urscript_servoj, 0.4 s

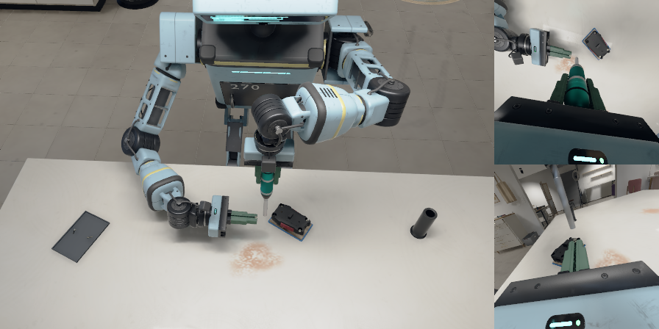R joints 66 27 -47 84 -54 53 -80, 528 -6 93, 0 100 -6, 100 -1 -4, 2. L joints 134 13 -84 80 102 -101 69, 528 28 286, 1 0 -100, 0 100 0, 32. Torso joints 369. Base. Camera 1127 16 1073, -63 -4 -78, -6 100 0
servoj([1.1574, 0.4702, -0.8162, 1.4740, -0.9493, 0.9274, -1.3968]) # right
rq_move(251) # right
servoj([2.3419, 0.2283, -1.4619, 1.3968, 1.7779, -1.7665, 1.2030]) # left
rq_move(181) # left
set_torso([0.369])
set_base([0.000, 0.000, 0.0000])

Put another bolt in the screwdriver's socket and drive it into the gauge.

servoj([1.1614, 0.4124, -0.8263, 1.4505, -0.9676, 0.9092, -1.4331]) # right
rq_move(255) # right
servoj([2.3432, 0.2283, -1.4609, 1.3966, 1.7788, -1.7675, 1.2032]) # left
rq_move(255) # left
